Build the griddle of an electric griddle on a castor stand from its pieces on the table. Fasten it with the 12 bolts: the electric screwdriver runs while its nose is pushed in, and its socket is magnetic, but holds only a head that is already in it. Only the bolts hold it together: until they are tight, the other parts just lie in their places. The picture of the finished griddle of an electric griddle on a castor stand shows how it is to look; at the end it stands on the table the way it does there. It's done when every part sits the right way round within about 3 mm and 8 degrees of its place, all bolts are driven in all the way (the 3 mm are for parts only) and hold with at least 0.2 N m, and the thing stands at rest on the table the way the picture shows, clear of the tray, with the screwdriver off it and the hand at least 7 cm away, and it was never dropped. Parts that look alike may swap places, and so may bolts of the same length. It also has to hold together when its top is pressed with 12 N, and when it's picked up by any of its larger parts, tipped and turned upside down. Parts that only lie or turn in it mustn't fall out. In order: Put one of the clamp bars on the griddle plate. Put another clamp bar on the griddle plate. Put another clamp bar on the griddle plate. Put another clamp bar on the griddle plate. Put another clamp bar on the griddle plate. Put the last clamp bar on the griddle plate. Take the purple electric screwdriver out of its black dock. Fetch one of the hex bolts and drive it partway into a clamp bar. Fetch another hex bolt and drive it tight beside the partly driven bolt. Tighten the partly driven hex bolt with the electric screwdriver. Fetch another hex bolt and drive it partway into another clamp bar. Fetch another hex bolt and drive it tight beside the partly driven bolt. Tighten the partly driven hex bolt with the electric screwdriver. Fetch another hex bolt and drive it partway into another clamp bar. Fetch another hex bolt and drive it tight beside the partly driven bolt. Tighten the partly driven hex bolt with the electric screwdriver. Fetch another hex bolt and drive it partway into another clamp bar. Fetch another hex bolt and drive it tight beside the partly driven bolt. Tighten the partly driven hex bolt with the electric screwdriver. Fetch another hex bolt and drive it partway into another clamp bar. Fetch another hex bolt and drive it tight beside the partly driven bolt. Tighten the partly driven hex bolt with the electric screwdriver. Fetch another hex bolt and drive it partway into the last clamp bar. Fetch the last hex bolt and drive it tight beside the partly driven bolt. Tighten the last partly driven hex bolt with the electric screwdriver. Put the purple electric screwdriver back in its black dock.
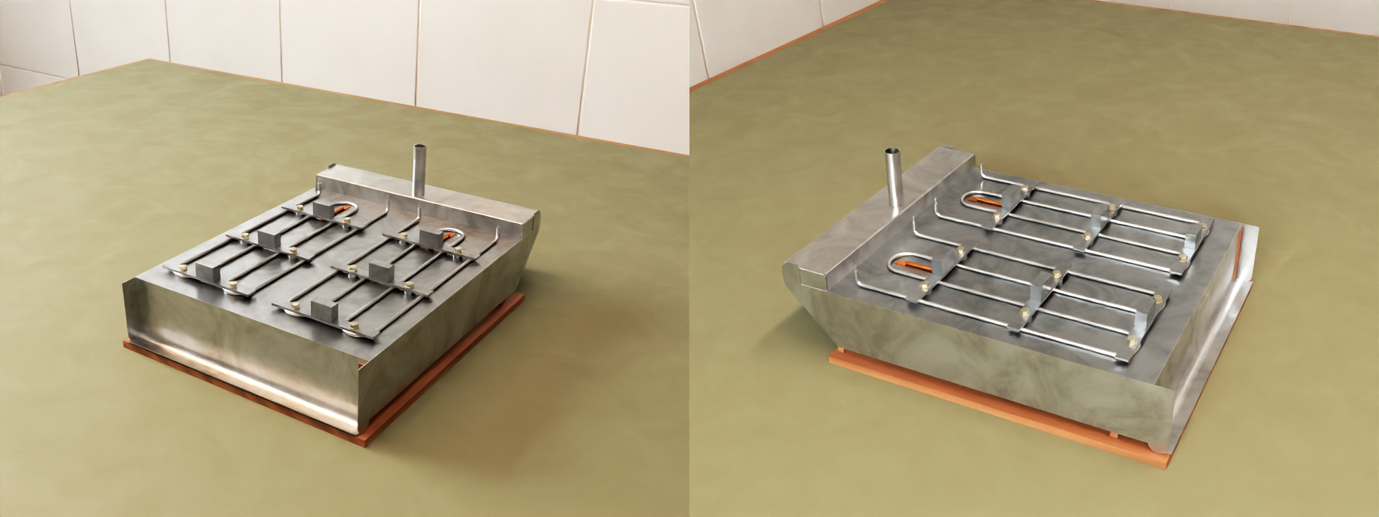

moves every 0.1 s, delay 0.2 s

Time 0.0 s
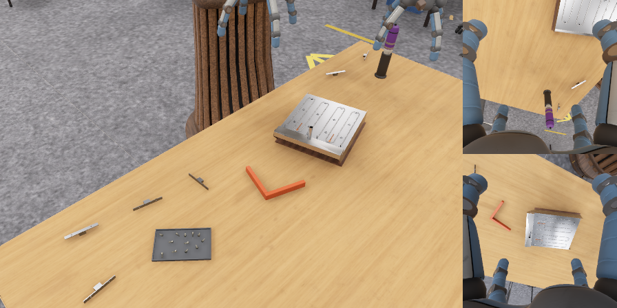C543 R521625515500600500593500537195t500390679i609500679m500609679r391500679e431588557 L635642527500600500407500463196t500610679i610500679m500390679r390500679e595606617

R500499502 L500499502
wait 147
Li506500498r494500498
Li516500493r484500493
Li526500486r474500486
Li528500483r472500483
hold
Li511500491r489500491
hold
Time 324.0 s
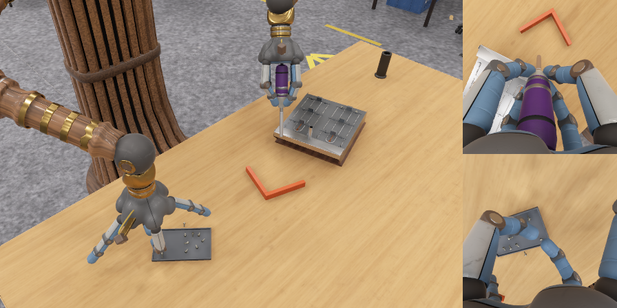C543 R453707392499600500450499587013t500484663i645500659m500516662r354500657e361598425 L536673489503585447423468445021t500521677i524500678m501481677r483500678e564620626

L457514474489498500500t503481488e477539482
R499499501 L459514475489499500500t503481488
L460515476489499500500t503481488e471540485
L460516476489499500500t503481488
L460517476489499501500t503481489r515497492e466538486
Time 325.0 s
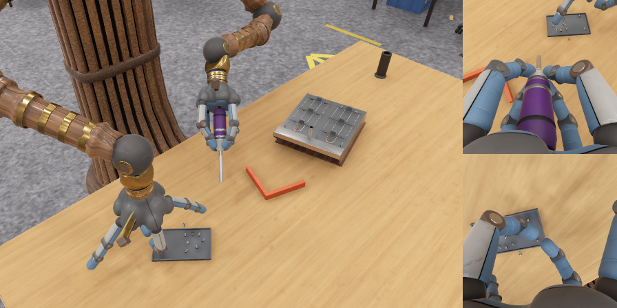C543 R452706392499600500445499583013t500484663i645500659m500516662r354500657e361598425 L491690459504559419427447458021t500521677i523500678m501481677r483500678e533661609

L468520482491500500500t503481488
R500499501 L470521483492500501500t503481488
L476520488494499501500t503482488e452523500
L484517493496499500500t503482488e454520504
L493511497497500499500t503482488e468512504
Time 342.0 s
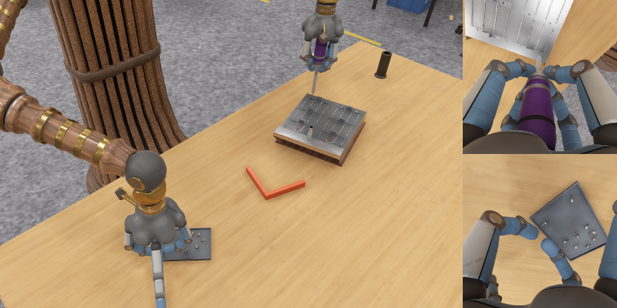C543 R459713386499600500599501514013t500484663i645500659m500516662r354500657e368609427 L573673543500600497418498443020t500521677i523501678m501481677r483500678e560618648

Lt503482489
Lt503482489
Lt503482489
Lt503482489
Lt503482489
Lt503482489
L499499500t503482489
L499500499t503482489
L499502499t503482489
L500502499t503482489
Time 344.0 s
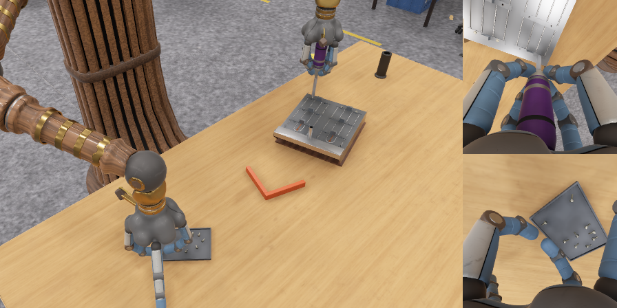C543 R459713386499600500599501514013t500484663i645500659m500516662r354500657e368609427 L574676542500600497418499443020t500521677i523501678m501481677r483500678e560619647

Lt503482489
L500497500t503482489
L500498501t503482489e503496497
Lt503482489
Lt503482489
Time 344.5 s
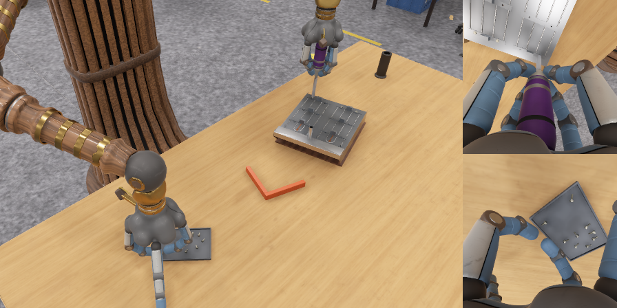C543 R459713386499600500599501514013t500484663i645500659m500516662r354500657e368609427 L574676542500600497418499443020t500521677i523501678m501481677r483500678e560619647

L499498502t503482489
L499498501t503482489
Lt503482489i464502475
Lt503482489
L499499500t503482489
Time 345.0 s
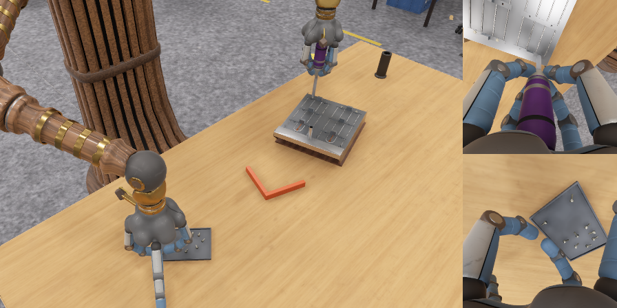C543 R459712386499600500599501514013t500484663i645500659m500516662r354500657e368609427 L574677542500600497418499443020t500521677i523501678m501481677r483500678e560619647

Lt503482489
L499498500t503482489
Lt503482489
Lt503482489
Lt503482489
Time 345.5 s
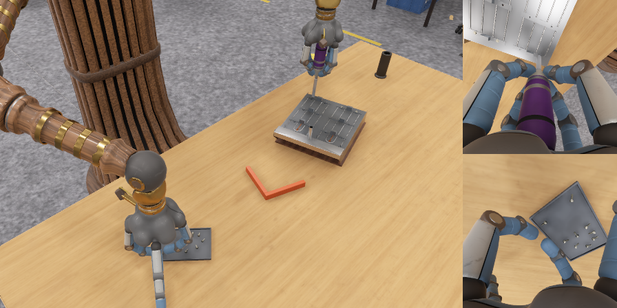C543 R459713386499600500599501514013t500484663i645500659m500516662r354500657e368609427 L574677542500600497418499443020t500521677i523500678m501481677r483500678e560619647

Lt503482489
L499498501t503482489
L498499502t503482489
Lt503482489
L498499501t503482489
L499499501t503482489
Lt503482489
L499499501t503482489
L498499501t503482489
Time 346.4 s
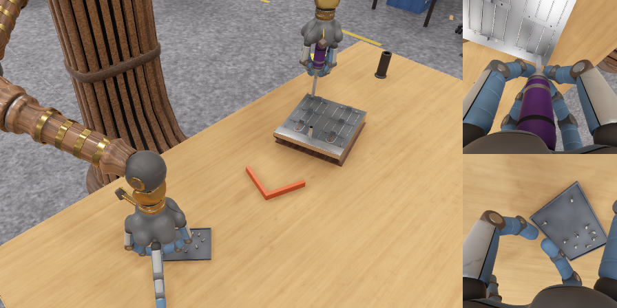C543 R459713386499600500599501514013t500484663i645500659m500516662r354500657e368609427 L573677542500600497418499443020t500521677i523500678m501481677r483500678e560619647

L498500500t503482489
Lt503482489
L500500499t503482489m504523485
L501500500t503482489
L501500502t503482489
L500500503t503482489
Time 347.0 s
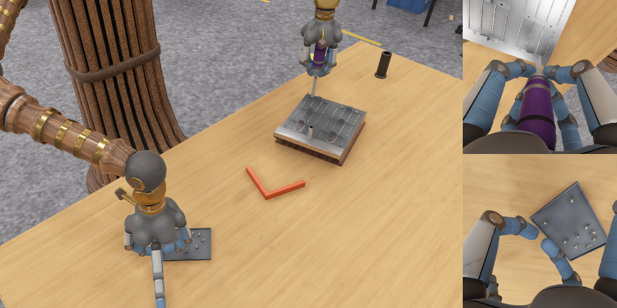C543 R459713386499600500599501514013t500484663i645500659m500516662r354500657e368609427 L573677542501600497418499443020t500521677i523500678m501481677r483500678e560619647

L498500502t503482489
L497501501t503482489
L497501500t503482489
L498500498t503482489
L500500499t503482489
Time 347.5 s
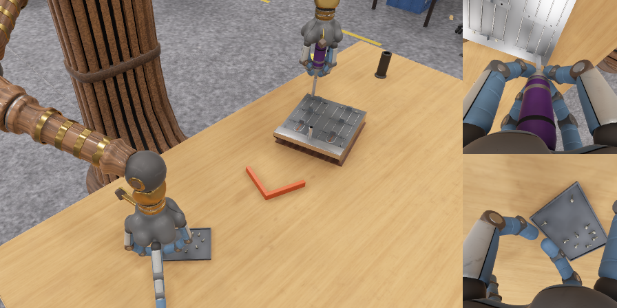C543 R459713386499600500599501514013t500484663i645500659m500516662r354500657e368609427 L573677542501600497418499443020t500521677i523500678m501481677r483500678e560619647

L502500500t503482489
L501500501t503482489
L499501502t503482489
L499503502t503482489
L499504502t503482489
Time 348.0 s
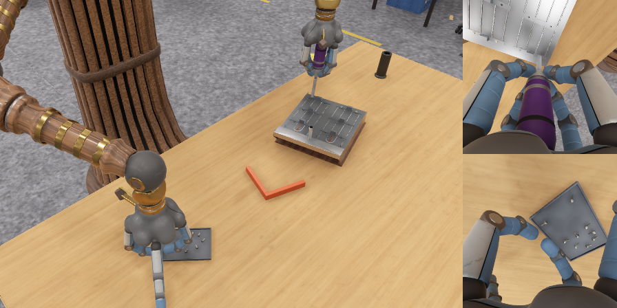C543 R459713386499600500599501514013t500484663i645500659m500516662r354500657e368609427 L573677542500600497418498443020t500521677i523500678m501481677r483501678e560619647

L499503501t503482489
L499502500t503482489
L500502500t503482489
L500502501t503482489
Lt503482489
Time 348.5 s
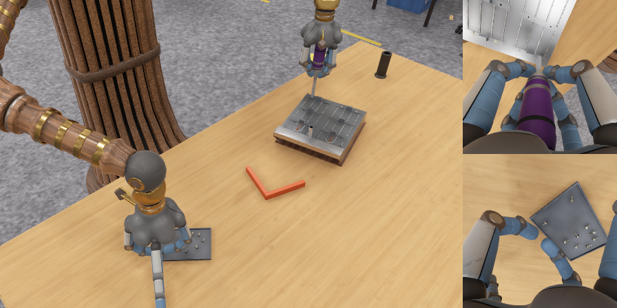C543 R459713386499600500599501514013t500484663i645500659m500516662r354500657e368609427 L573678542500600497418498443020t500521677i523500678m501481677r483500678e560620647

L499502502t503482489
Lt503482489
Lt503482489
Lt503482489
Lt503482489
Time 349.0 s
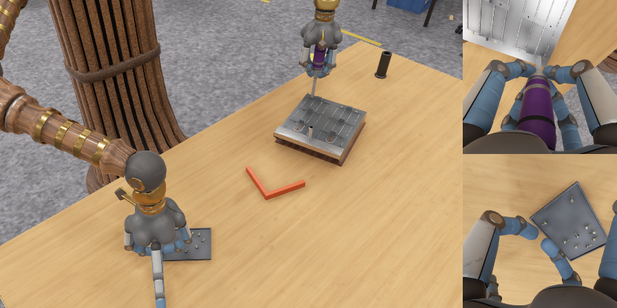C543 R459713386499600500599501514013t500484663i645500659m500516662r354500657e368609427 L573678542500600497418498443020t500521677i523500678m501481677r483500678e560620647

Lt503482489
L500501501t503482489
L500499501t503482489
L499496501t503482489
L499493501t503482489
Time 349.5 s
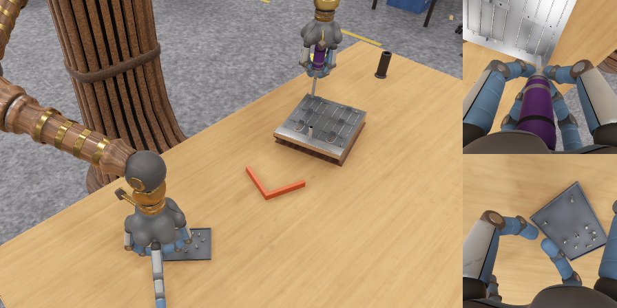C543 R459713386499600500599501514013t500484663i645500659m500516662r354500657e368609427 L573678542500600497418498443020t500521677i523500678m501481677r483500678e560620647

L499490501t503482489e504492497
L500487503t503482489
L499488505t503482489
L500492505t503482489
L500495503t503482489
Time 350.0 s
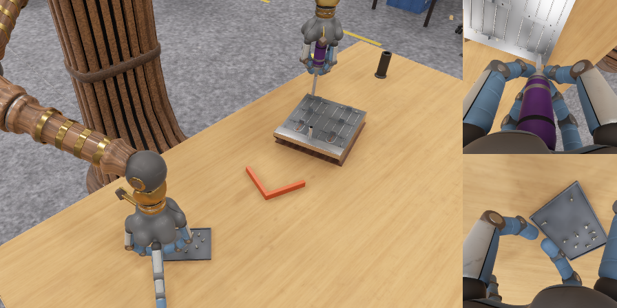C543 R459712386499600500599501514013t500484663i645500659m500516662r354500657e368609427 L573675542500600497418499443020t500521677i523500678m501481677r483500678e560618648

Lt503482489
Lt503482489
L499498501t503482489
Lt503482489
Lt503482489
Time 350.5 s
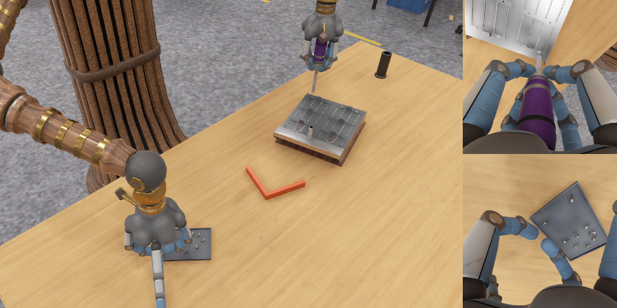C543 R459713386499600500599501514013t500484663i645500659m500516662r354500657e368609427 L573673544500600497418499443020t500521677i523500678m501481677r483500678e560617649

Lt503482489r517499490
Lt503482489
Lt503482489
Lt503482489
Lt503482489
Lt503482489
Lt503482489
Lt503482489
Lt503482489
Lt503482489
Lt503482489
Lt503482489
Lt503482489
Lt503482489
Lt503482488
Lt503482488
R499502501 Lt503482489
R499505503 Lt503482489
R500510504 Lt503482489
R500512505 Lt503482489
R500511504 Lt503482489
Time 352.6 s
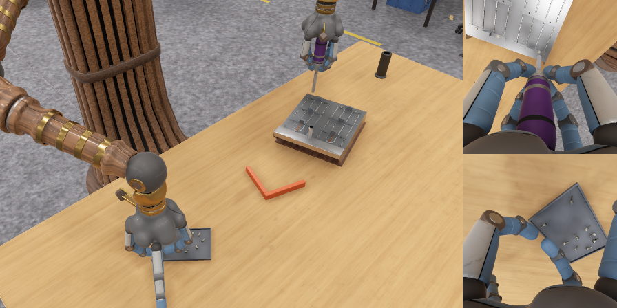C543 R459714387499600500599501514013t500484663i645500659m500516662r354500657e368610427 L573673544500600497418499443020t500521677i523500678m501481677r483500678e560617649

R499509503 Lt503482489
R499506502 Lt503482489
R499503501 Lt503482489
R499501500 Lt503482489
Rt500502500m500498500 Lt503482489
